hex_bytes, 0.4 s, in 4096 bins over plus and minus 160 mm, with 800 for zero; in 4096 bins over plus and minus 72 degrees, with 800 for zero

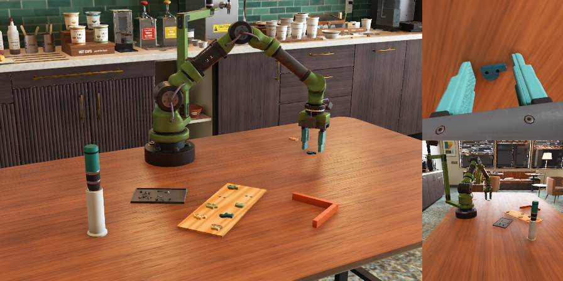R 350 582 1781, -1 100 0, 86 0 -51, 47. Camera 605, 0 30 95, 100 0 0

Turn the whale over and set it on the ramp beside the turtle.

80580687D8008008008F7
